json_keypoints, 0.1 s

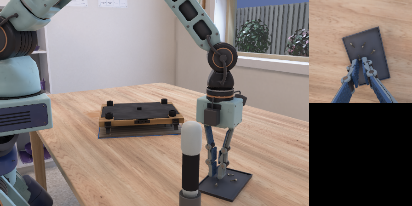R 442 -337 32, 0 0 -100, 41 -91 0, 11. Base. Camera -43 -867 375, 48 84 -24, 87 -50 -1
{"arm": {"points": [441.7, -336.8, 151.9, 435.8, -322.5, 31.9, 448.6, -351.2, 32.0]}, "base": [0.0, 0.0, 0.000]}

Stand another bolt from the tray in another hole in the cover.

{"arm": {"points": [441.6, -336.8, 147.9, 435.8, -322.6, 27.9, 448.6, -351.2, 28.0]}, "base": [0.0, 0.2, 0.000]}
